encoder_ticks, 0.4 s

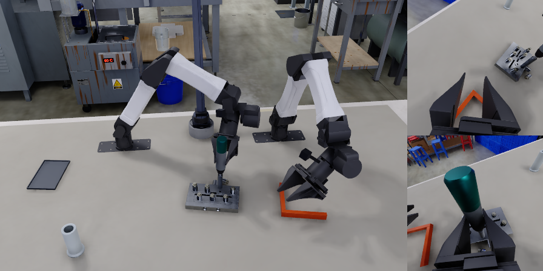R joints 70 32 85 60 149 -97, 365 33 148, 82 -27 -51, -29 -95 4, 31. L joints -8 20 107 36 42 111, 481 201 110, 29 -71 -64, -93 -37 -1, 40. Camera 1211 -80 847, -81 6 -58, 8 100 -1
2839,2414,3013,2728,3749,949,31,1960,2277,3260,2463,2522,3311,40

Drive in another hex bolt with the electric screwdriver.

2840,2418,3009,2730,3748,949,21,1960,2277,3260,2463,2522,3311,40
